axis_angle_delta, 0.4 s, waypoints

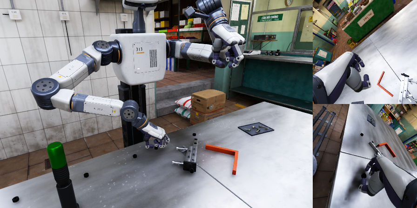R 430 -130 2, 0 0 -100, 44 90 0, 14, tips 17 26 107, 18 68 108, 6 44 74, -10 40 66, -21 39 60. L 637 15 370, 0 0 -100, -100 0 0, 14, tips 17 -26 107, 17 -68 108, 6 -43 74, -10 -40 66, -21 -39 59. Camera 1041 -486 474, -81 48 -35, 51 86 -2

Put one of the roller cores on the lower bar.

right position: 0.1 -0.1 -0.8; gripper: 1.4; thumb: 0.0 0.0 0.0; index: 0.0 0.0 0.0; middle: 0.0 0.0 0.0; ring: 0.0 0.0 0.0; little: 0.0 0.0 0.0
left position: 0.0 0.0 0.0; gripper: 1.4; thumb: 0.0 0.0 0.0; index: 0.0 0.0 0.0; middle: 0.0 0.0 0.0; little: 0.0 0.0 0.0
